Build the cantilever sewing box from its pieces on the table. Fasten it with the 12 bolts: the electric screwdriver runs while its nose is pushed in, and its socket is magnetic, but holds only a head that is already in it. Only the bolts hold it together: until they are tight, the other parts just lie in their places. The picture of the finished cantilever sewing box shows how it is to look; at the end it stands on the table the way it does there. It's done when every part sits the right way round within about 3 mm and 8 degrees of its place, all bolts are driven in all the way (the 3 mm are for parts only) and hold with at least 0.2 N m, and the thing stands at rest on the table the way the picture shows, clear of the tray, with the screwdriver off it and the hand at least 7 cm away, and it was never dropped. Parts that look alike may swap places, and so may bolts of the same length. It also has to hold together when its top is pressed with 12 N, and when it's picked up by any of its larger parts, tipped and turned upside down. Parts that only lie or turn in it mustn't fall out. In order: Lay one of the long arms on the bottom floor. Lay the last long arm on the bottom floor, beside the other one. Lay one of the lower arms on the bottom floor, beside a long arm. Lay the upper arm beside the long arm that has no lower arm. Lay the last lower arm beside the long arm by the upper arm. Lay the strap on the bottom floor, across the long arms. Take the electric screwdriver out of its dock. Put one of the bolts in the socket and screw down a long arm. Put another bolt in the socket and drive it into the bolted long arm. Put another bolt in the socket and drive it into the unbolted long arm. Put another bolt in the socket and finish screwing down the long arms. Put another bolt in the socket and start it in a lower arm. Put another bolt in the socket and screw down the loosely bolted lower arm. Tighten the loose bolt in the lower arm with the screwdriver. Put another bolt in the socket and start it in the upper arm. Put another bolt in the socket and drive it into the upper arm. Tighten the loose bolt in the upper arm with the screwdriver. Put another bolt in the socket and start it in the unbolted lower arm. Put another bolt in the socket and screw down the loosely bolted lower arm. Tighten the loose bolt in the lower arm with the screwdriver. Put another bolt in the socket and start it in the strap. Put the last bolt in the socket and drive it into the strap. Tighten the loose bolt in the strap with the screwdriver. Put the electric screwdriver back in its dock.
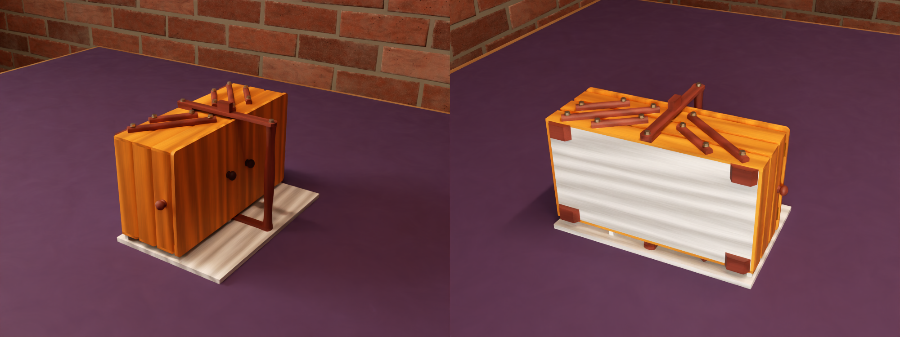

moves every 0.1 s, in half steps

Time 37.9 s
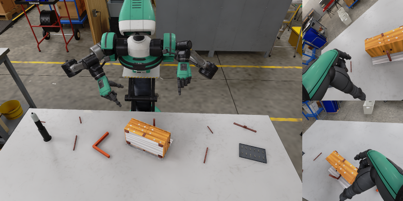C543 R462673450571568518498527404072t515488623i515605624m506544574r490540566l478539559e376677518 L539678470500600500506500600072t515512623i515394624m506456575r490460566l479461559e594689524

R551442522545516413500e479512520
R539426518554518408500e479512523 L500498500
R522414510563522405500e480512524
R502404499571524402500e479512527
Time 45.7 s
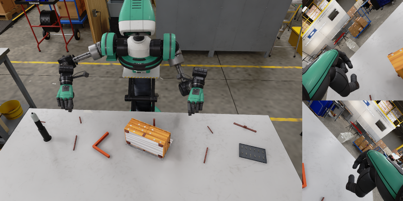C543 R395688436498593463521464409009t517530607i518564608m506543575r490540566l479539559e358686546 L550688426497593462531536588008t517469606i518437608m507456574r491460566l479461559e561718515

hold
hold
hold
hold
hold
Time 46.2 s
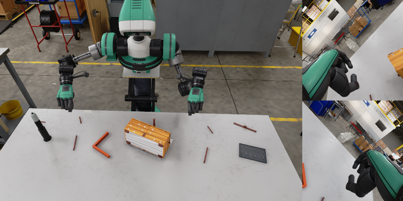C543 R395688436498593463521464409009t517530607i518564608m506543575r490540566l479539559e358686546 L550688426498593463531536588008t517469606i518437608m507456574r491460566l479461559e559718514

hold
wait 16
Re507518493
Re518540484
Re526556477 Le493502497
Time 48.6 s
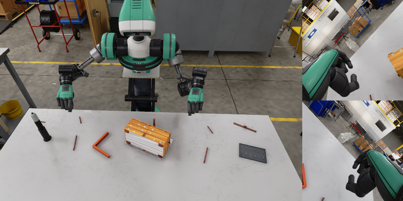C543 R395687435498593462521464409009t517530607i518564608m506543575r490540566l479539559e368702539 L550688426498593463531536588008t517469606i518437608m507456574r491460566l479461559e559719514

Re560554463
Re566550462
Re570544461
Re560532468
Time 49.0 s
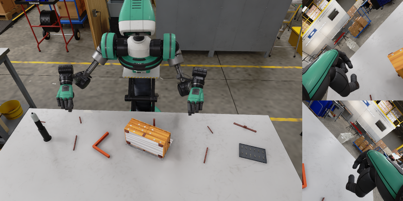C543 R395688436498593463521464409009t517530607i518564608m506543575r490540566l479539559e381713531 L550688426498593463531536588008t517469606i518437608m507456574r491460566l479461559e559718514

hold
R500498500
hold
hold
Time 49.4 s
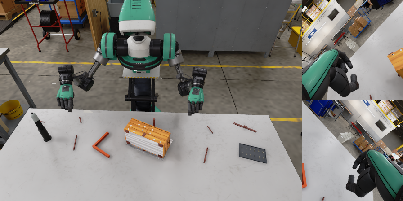C543 R395688436498593463521464409009t517530607i518564608m506543575r490540566l479539559e385715529 L550687426498593463531536588008t517469606i518437608m507456574r491460566l479461559e559718514

hold
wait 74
L501496502
L501484502
L503478501501498502500t500502500i500498500
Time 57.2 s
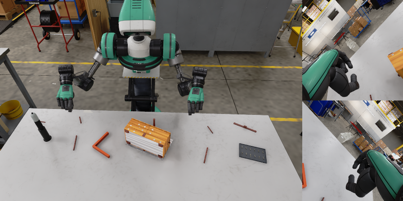C543 R395688435498593463521464409009t517530607i518564608m506543575r490540566l479539559e385715529 L550686426498593462531536588008t517469606i518437608m507456574r491460566l479461559e559718513

L508488498504488502500
L515512493506476506500t500504500i500496500
L520544487510462508500
L527570486512452512500t499504500i499496500
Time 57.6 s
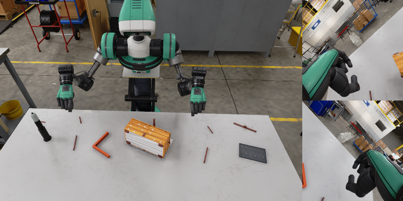C543 R395687435498593463521464409009t517530607i518564608m506543575r490540566l479539559e385715529 L552687425499594465519534592013t517472606i518434608m507456574r491460566l479461559e558718513

L531582486512446512500t499504500i499497500
L533582485512446512500t499504500i499496500
L533584485512448512500t500504500i500496500
L533584485510448513500t500504500i500496500
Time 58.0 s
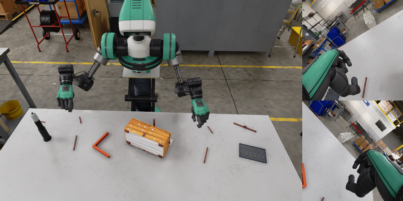C543 R395687435498593463521464409009t517530607i518564608m506543575r490540566l479539559e385715529 L559706422502597475477524594021t516478606i517428608m507456574r491460566l479461559e555724518

L533584485508446514500
L533584485508446514500
L532584483507446515500e480508503
L533584485503446517500e497502502
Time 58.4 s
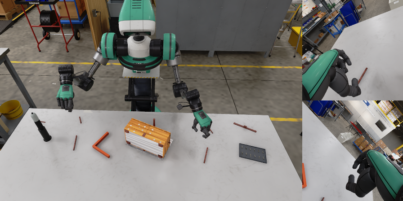C543 R395687435498593463521464409009t517530607i518564608m506543575r490540566l479539559e385715529 L565721419500598481445516582025t517480606i517426608m507456574r491460566l479461559e550726519

L533584485502446518500
L534582486501448516500e504494495
L529580487502450515500e505492490
L529572489501454513500
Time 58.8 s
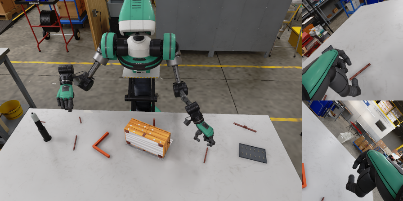C543 R395688436498593463521464409009t517530607i518564608m506543575r490540566l479539559e385715529 L573741416494598482415505552025t516480606i517426608m507456574r491460566l479461559e550725518

L520560490499468510500
L510544494499482506500
L504534500
L501524502500498500500
